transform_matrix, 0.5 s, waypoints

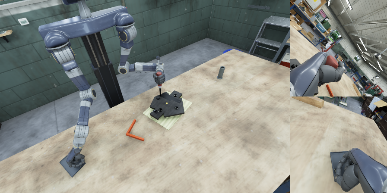R 478 -412 7, 30 2 -95, -19 -98 -8, 0, tips 17 40 106, 19 50 107, 7 45 63, -10 43 56, -22 42 51. L 338 226 255, 27 -96 8, -95 -28 -14, 0, tips 37 -64 102, 20 -35 72, 6 -34 72, -9 -29 68, -20 -28 67. Base. Camera 1006 -148 829, -67 30 -68, 50 86 -12
right matrix: 0.934 -0.185 0.304 0.478 -0.202 -0.979 0.024 -0.412 0.293 -0.084 -0.952 0.007; gripper: 0.000; thumb: 0.017 0.040 0.106; index: 0.019 0.050 0.107; middle: 0.007 0.045 0.063; ring: -0.010 0.043 0.056; little: -0.022 0.042 0.051
left matrix: -0.159 -0.949 0.273 0.338 0.037 -0.282 -0.959 0.226 0.987 -0.142 0.080 0.255; gripper: 0.000; thumb: 0.037 -0.064 0.102; index: 0.020 -0.035 0.072; middle: 0.006 -0.034 0.072; ring: -0.009 -0.029 0.068; little: -0.020 -0.028 0.067
base: 0.000 0.000 0.000

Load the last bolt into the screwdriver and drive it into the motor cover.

right matrix: 0.934 -0.185 0.304 0.478 -0.202 -0.979 0.023 -0.412 0.294 -0.083 -0.952 0.006; thumb: 0.018 0.045 0.104; index: 0.020 0.047 0.105; ring: -0.011 0.043 0.055
left matrix: -0.163 -0.949 0.270 0.338 0.062 -0.283 -0.957 0.227 0.985 -0.139 0.105 0.251; thumb: 0.034 -0.074 0.097; index: 0.021 -0.043 0.054; middle: 0.005 -0.044 0.054; ring: -0.010 -0.041 0.049; little: -0.022 -0.039 0.048
